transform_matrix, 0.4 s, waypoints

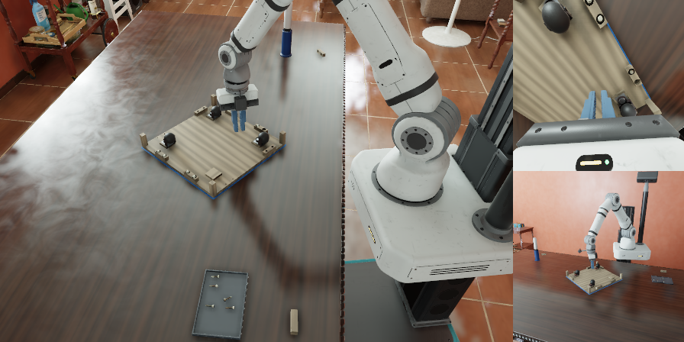R 439 -318 57, -1 9 -100, -98 -18 0, 10. Base. Camera 486 645 776, -7 -73 -68, -99 10 0
matrix: 0.182 -0.983 -0.014 0.439 -0.979 -0.182 0.094 -0.318 -0.095 -0.003 -0.995 0.057; gripper: 0.010
base: 0.000 0.000 0.000

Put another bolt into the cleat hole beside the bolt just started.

matrix: 0.435 -0.895 -0.100 0.517 -0.871 -0.446 0.207 -0.258 -0.230 -0.004 -0.973 0.056; gripper: 0.020
